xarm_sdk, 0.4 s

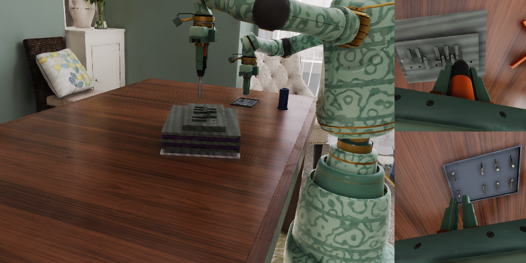R 464 -107 65, -1 1 -100, -4 -100 0, 9. L 519 331 226, -1 0 -100, 0 -100 0, 30. Base. Camera 107 1447 391, 33 -89 -31, -93 -36 4
right.set_servo_cartesian([464.4, -107.2, 64.8, -179.7, 0.3, -2.4])
right.set_gripper_position(70)
left.set_servo_cartesian([518.5, 330.8, 226.4, -179.9, 0.3, -0.1])
left.set_gripper_position(233)
base.move(0.0, 0.0, 0.0)

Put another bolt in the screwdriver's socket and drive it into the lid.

right.set_servo_cartesian([470.9, -97.7, 64.2, -179.7, 0.4, -0.9])
right.set_gripper_position(74)
left.set_servo_cartesian([521.1, 330.0, 221.5, -179.8, 0.2, 0.0])
left.set_gripper_position(0)
base.move(0.0, 0.1, 0.0)
